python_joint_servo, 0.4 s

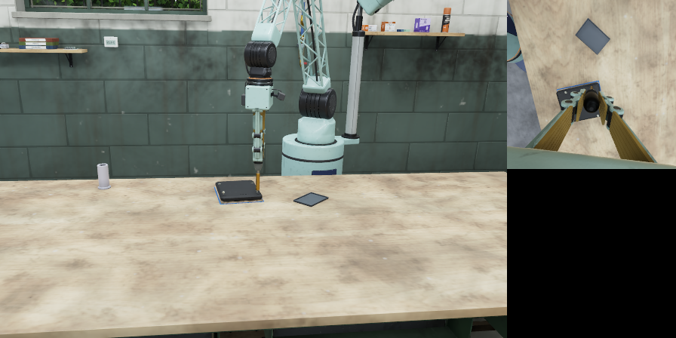R joints 46 21 125 0 34 70, 427 -419 172, 1 0 -100, 89 -45 1, 32. Torso joints 11. Base. Camera 1873 -915 580, -91 30 -29, 31 95 2
arm.servo_j([0.810, 0.360, 2.177, 0.004, 0.601, 1.222])
arm.gripper.move(0.032)
torso.move(0.011)
base.move(0.000, 0.000, 0.000)

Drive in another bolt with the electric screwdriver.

arm.servo_j([0.809, 0.371, 2.178, 0.004, 0.591, 1.223])
arm.gripper.move(0.020)
